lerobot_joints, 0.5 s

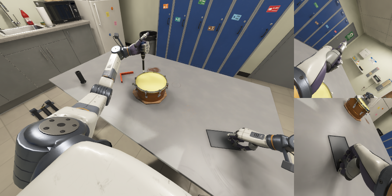R joints 87 62 -111 97 -60 41 121, 509 -259 10, 0 0 -100, 29 96 0, 4, tips 18 33 106, 18 61 107, 6 43 74, -10 40 66, -21 39 60. L joints 50 38 0 54 119 -74 13, 670 369 327, -1 -100 10, -99 -1 -16, 0, tips 66 -95 80, 22 -36 68, 5 -34 66, -11 -32 64, -27 -37 69. Torso joints 609. Base. Head 32 48. Camera 117 43 559, 57 36 -74, 54 -84 0
{"right_j1.pos": 86.7, "right_j2.pos": 62.5, "right_j3.pos": -110.6, "right_j4.pos": 96.8, "right_j5.pos": -60.4, "right_j6.pos": 41.1, "right_j7.pos": 121.1, "right_grip.pos": 4, "right_thumb_x.pos": 17.7, "right_thumb_y.pos": 33.3, "right_thumb_z.pos": 106.0, "right_index_x.pos": 18.2, "right_index_y.pos": 60.9, "right_index_z.pos": 107.5, "right_middle_x.pos": 6.2, "right_middle_y.pos": 43.4, "right_middle_z.pos": 74.4, "right_ring_x.pos": -9.8, "right_ring_y.pos": 40.5, "right_ring_z.pos": 65.7, "right_little_x.pos": -21.0, "right_little_y.pos": 38.7, "right_little_z.pos": 59.5, "left_j1.pos": 50.2, "left_j2.pos": 37.7, "left_j3.pos": 0.5, "left_j4.pos": 53.5, "left_j5.pos": 119.1, "left_j6.pos": -73.9, "left_j7.pos": 12.8, "left_grip.pos": 0, "left_thumb_x.pos": 65.6, "left_thumb_y.pos": -94.9, "left_thumb_z.pos": 79.9, "left_index_x.pos": 21.6, "left_index_y.pos": -36.1, "left_index_z.pos": 67.7, "left_middle_x.pos": 4.8, "left_middle_y.pos": -33.8, "left_middle_z.pos": 65.6, "left_ring_x.pos": -11.4, "left_ring_y.pos": -31.5, "left_ring_z.pos": 64.1, "left_little_x.pos": -27.2, "left_little_y.pos": -37.0, "left_little_z.pos": 69.2, "t1.pos": 609.2, "forward.pos": 0.0, "left.pos": 0.0, "turn_left.pos": 0.0, "pan.pos": 32.4, "tilt.pos": 47.6}

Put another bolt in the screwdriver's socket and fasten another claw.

{"right_j1.pos": 86.7, "right_j2.pos": 62.5, "right_j3.pos": -110.6, "right_j4.pos": 96.8, "right_j5.pos": -60.4, "right_j6.pos": 41.1, "right_j7.pos": 121.1, "right_grip.pos": 4, "right_thumb_x.pos": 17.7, "right_thumb_y.pos": 33.2, "right_thumb_z.pos": 106.0, "right_index_x.pos": 18.1, "right_index_y.pos": 61.1, "right_index_z.pos": 107.6, "right_middle_x.pos": 6.2, "right_middle_y.pos": 43.3, "right_middle_z.pos": 74.5, "right_ring_x.pos": -9.8, "right_ring_y.pos": 40.4, "right_ring_z.pos": 65.7, "right_little_x.pos": -20.7, "right_little_y.pos": 38.7, "right_little_z.pos": 59.7, "left_j1.pos": 49.9, "left_j2.pos": 37.6, "left_j3.pos": 0.6, "left_j4.pos": 53.5, "left_j5.pos": 119.1, "left_j6.pos": -74.1, "left_j7.pos": 12.2, "left_grip.pos": 0, "left_thumb_x.pos": 64.4, "left_thumb_y.pos": -95.5, "left_thumb_z.pos": 80.0, "left_index_x.pos": 21.8, "left_index_y.pos": -36.4, "left_index_z.pos": 64.2, "left_middle_x.pos": 4.8, "left_middle_y.pos": -37.2, "left_middle_z.pos": 60.4, "left_ring_x.pos": -11.6, "left_ring_y.pos": -34.3, "left_ring_z.pos": 59.7, "left_little_x.pos": -27.4, "left_little_y.pos": -38.2, "left_little_z.pos": 66.8, "t1.pos": 609.3, "forward.pos": 0.0, "left.pos": -0.1, "turn_left.pos": 0.0, "pan.pos": 32.4, "tilt.pos": 47.6}
